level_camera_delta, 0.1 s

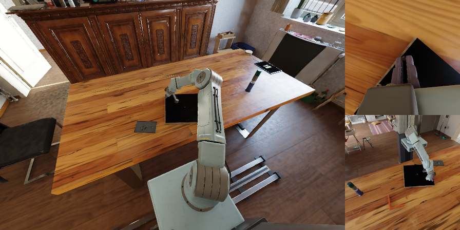R -51 696 778, -40 87 28, 60 2 80, 8. Base. Camera 738, 0 77 64, 100 0 0

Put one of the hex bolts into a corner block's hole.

R500500500500500500515
